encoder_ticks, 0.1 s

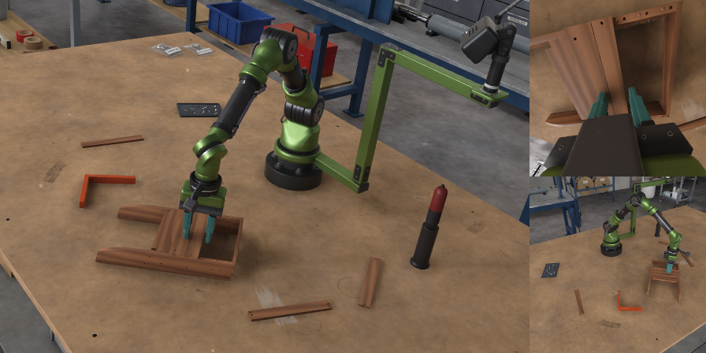R joints -22 37 1 89 -21 62 141, 449 170 826, 4 -4 -100, -73 69 -6, 40. Camera 1159 1131 1696, -59 -63 -51, -77 62 11
1803,2474,2056,3061,1811,2750,3657,40

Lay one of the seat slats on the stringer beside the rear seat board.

1802,2472,2056,3057,1809,2757,3655,35
